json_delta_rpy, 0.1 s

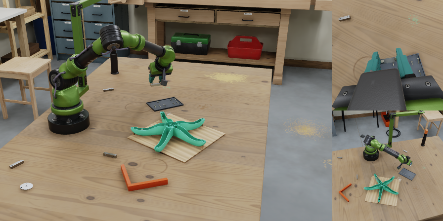R 292 310 118, -39 54 -74, 82 58 -1, 38. Camera 788 -1380 809, -23 87 -44, 97 25 -1

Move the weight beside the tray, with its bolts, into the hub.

{"arm": {"position": {"x": 14.7, "y": -15.6, "z": 0.5}, "rotation": {"roll": -0.1, "pitch": 0.2, "yaw": -3.0}, "grip": 0.37}}
